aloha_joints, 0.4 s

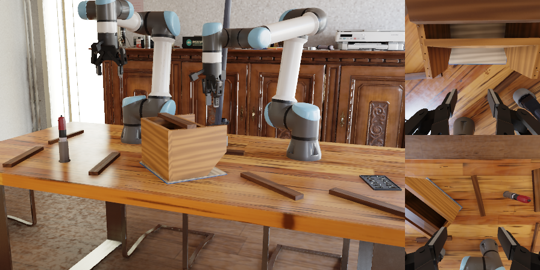R joints 0 -9 94 85 90 0, 481 -287 376, -1 1 -100, 0 -100 -1, 85. L joints 33 -9 110 101 91 -10, 334 83 267, 0 1 -100, -68 -73 -1, 55. Camera 1868 602 491, -92 -33 -22, -34 94 0
[0.583, -0.165, 1.927, 1.757, 1.585, -0.166, 0.64, -0.005, -0.165, 1.648, 1.483, 1.570, -0.006, 1.00]

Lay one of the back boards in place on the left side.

[0.751, -0.223, 2.075, 1.843, 1.578, -0.303, 0.64, -0.005, -0.165, 1.649, 1.484, 1.571, -0.005, 1.00]
